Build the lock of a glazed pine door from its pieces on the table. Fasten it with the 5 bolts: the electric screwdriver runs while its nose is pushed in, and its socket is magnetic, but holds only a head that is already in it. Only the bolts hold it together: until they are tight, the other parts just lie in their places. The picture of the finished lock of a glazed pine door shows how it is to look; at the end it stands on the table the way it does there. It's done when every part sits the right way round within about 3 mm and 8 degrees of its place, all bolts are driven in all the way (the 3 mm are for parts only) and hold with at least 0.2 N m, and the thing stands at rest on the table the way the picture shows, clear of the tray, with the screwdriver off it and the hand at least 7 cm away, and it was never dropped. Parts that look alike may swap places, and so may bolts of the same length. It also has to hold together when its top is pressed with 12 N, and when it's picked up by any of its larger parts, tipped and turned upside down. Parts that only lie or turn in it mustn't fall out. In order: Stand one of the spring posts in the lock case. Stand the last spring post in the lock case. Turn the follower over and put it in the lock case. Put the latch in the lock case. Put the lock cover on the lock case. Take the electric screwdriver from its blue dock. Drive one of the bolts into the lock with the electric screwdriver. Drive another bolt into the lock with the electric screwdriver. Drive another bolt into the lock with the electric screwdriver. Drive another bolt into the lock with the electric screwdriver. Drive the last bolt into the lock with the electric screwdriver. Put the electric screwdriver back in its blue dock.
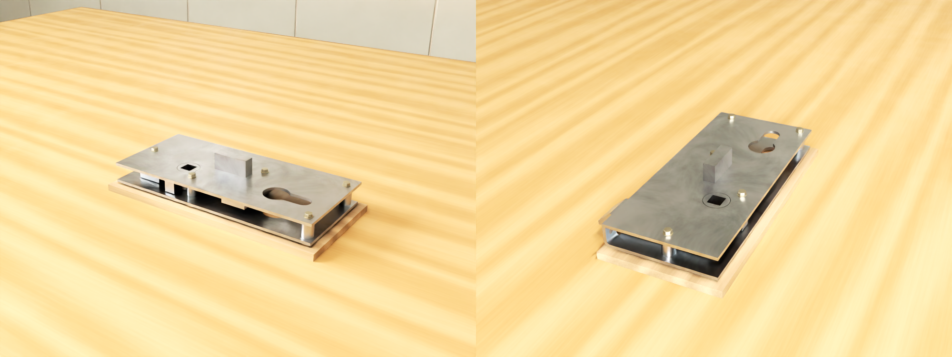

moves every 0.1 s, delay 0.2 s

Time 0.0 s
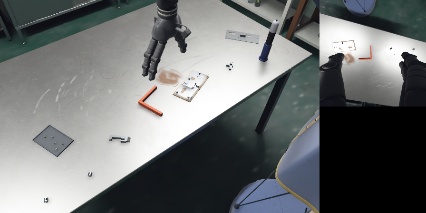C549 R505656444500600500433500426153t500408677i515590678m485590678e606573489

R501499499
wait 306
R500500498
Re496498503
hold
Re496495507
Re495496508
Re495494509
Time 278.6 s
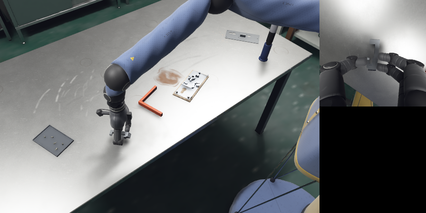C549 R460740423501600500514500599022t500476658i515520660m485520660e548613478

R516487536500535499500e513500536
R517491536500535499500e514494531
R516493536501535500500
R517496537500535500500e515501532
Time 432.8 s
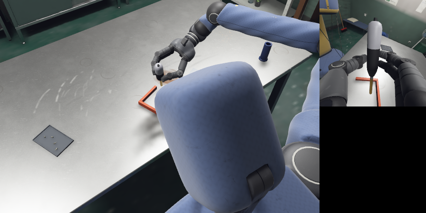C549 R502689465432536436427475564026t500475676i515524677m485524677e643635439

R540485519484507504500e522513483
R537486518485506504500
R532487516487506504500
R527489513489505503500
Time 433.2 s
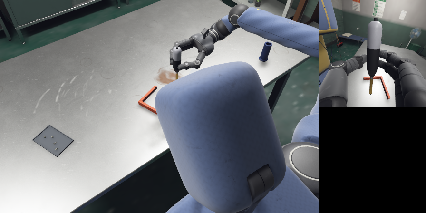C549 R517683473424520438435486575026t500475676i515524677m485524677e655641431

R523490511490505503500
R517494507492504502500
R511499504495502502500
R505500502
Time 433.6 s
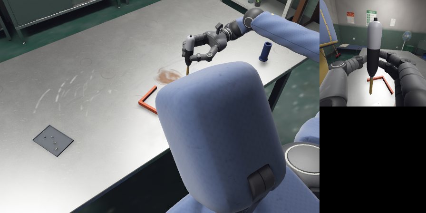C549 R531678480418505443442499582026t500476676i515524677m485524677e662647425

R501500500499500500500
R499498498
Ri500478492
hold
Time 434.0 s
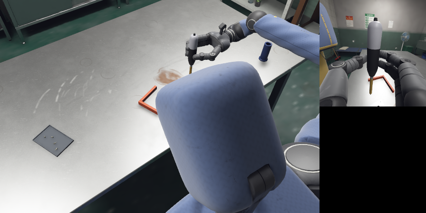C549 R533679482418502443443501582026t500476676i515524677m485524677e663649423

hold
R499499498
R499504498
R499512498e499513501
R499520498e499523501
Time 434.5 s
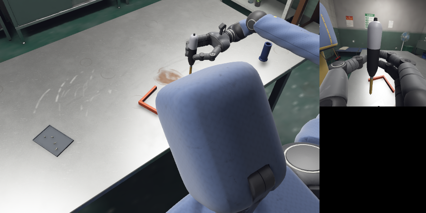C549 R533679481418502443443501582026t500476676i515524677m485524677e663650423

R500526498e499530501
R500526499e499530501
R499526499e500530501
R499523498e500527501
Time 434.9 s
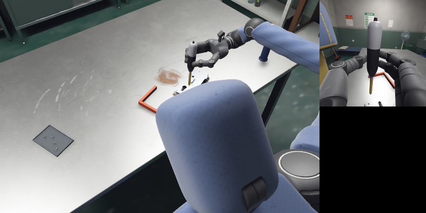C549 R533688481418502443443501582026t500476676i515524677m485524677e663658423

R499518498e501522501
R499510499e501514501
R499502499
hold
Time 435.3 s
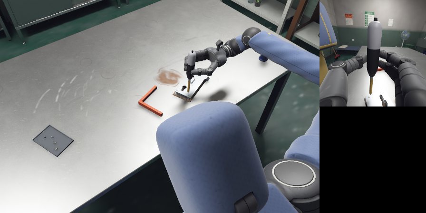C549 R533699481417502444444501583026t500476676i515524677m485524677e663669423

hold
hold
hold
hold
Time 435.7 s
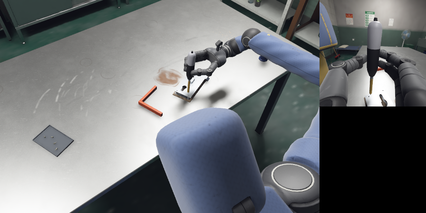C549 R533700481418503443443501582026t500476676i515524677m485524677e663670423

hold
hold
hold
hold
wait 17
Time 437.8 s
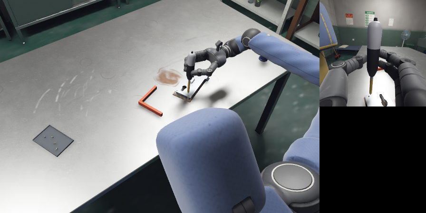C549 R533700481418502443443501582026t500476676i515524677m485524677e663670423

hold
hold
hold
hold
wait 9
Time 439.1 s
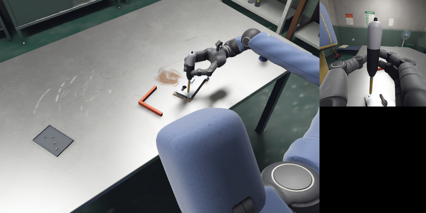C549 R533700481418502443443501582026t500476676i515524677m485524677e663670423

hold
hold
hold
hold
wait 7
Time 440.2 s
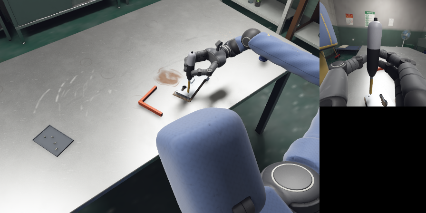C549 R533700481418502443443501582026t500476676i515524677m485524677e663670423

hold
hold
hold
hold
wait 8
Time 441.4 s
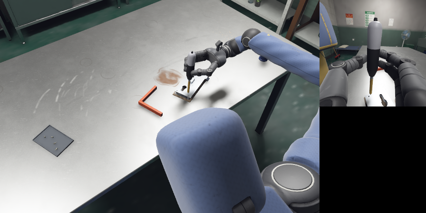C549 R533700481418502443443501582026t500476676i515524677m485524677e663670423

hold
hold
hold
hold
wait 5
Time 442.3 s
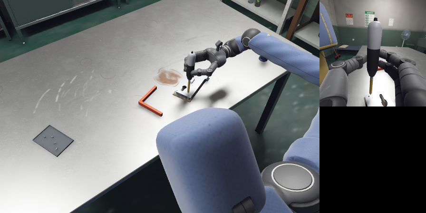C549 R533700481418502443443501582026t500476676i515524677m485524677e663670423

hold
hold
hold
hold
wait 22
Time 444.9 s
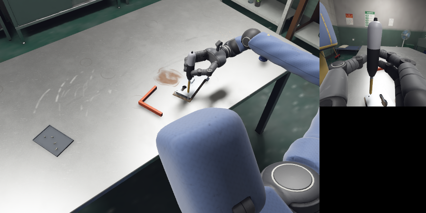C549 R533700481418502443443501582026t500476676i515524677m485524677e663670423

hold
hold
hold
hold
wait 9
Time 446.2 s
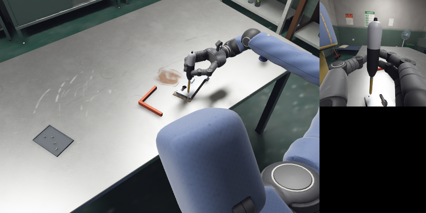C549 R533700481418502443443501582026t500476676i515524677m485524677e663670423

hold
hold
hold
hold
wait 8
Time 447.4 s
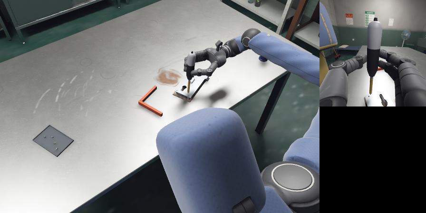C549 R533700481418502443443501582026t500476676i515524677m485524677e663670423

hold
hold
hold
hold
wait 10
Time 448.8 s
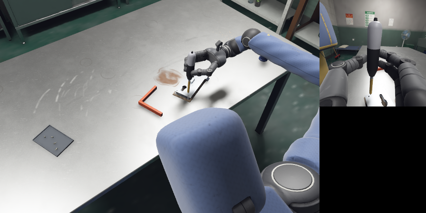C549 R533700481418502443443501582026t500476676i515524677m485524677e663670423

hold
R500498498
R501499496
R502500495
R502501495
R501502496t500528488
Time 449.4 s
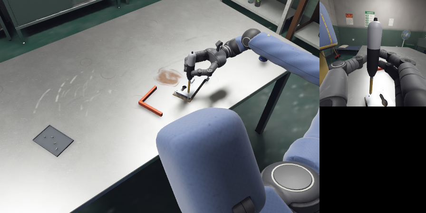C549 R533700481418502443443501582026t500476676i515524677m485524677e663670423

R500502498
R500501499
R499500499
R499500498
